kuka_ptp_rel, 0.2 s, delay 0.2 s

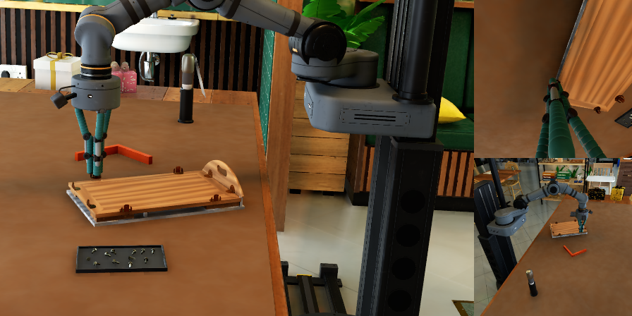R joints -53 36 60 61 -19 69 91, 618 264 45, 0 -1 -100, -100 5 0, 5. Torso joints 704. Base. Camera 328 1785 528, -1 -96 -28, -100 -1 6

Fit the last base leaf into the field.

PTP_REL {A1 0.30, A2 -0.30, A3 0.34, A4 -0.40, A5 -0.04, A6 0.11, A7 -0.03}
GRIP(5.1)
